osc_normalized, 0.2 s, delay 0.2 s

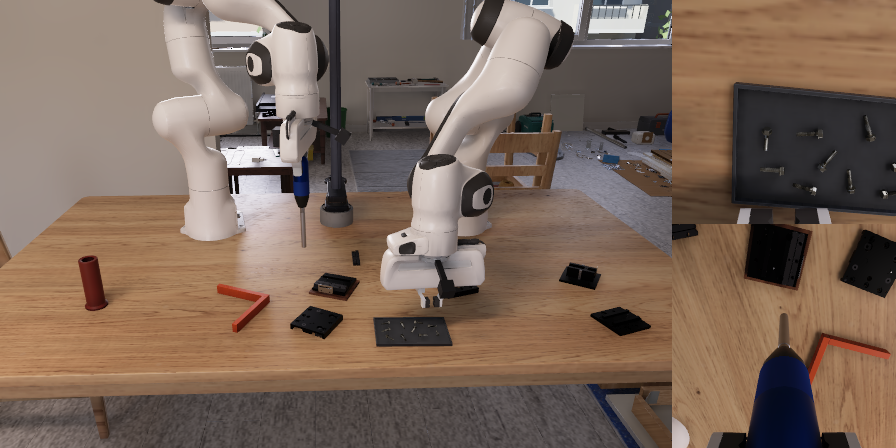R 411 -90 296, 0 1 -100, 98 -17 0, 35. L 599 168 73, 9 1 -100, 7 -100 0, 10. Camera 1541 -49 631, -92 3 -38, 3 100 0

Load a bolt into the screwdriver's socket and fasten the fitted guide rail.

[0.000, 0.000, 0.000, 0.000, 0.000, 0.000, 1.00, 0.008, 0.019, -0.089, -0.003, 0.022, -0.032, 0.75]
